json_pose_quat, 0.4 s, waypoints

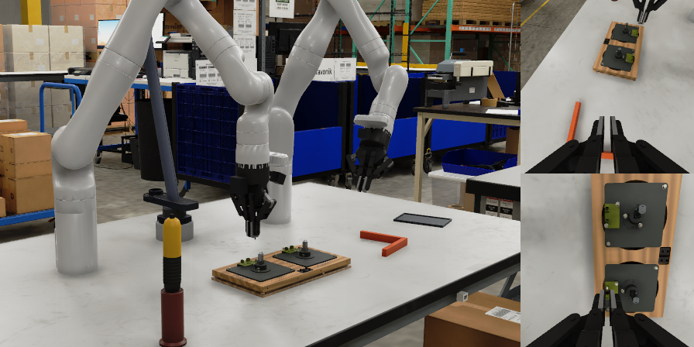R 359 -61 871, -1 2 -100, 100 -1 -1, 5. L 386 313 925, 15 -57 -81, -97 -26 0, 8. Camera 1469 -1156 1275, -69 70 -18, 71 71 1
{"right": {"position": [0.359, -0.061, 0.871], "rotation": [0.011, -0.709, -0.705, -0.004], "gripper": 0.005}, "left": {"position": [0.386, 0.313, 0.925], "rotation": [0.189, 0.754, -0.579, 0.246], "gripper": 0.008}}

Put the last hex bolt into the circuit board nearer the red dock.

{"right": {"position": [0.358, -0.065, 0.863], "rotation": [0.005, -0.710, -0.704, 0.000], "gripper": 0.000}, "left": {"position": [0.387, 0.312, 0.925], "rotation": [0.189, 0.757, -0.576, 0.244], "gripper": 0.009}}
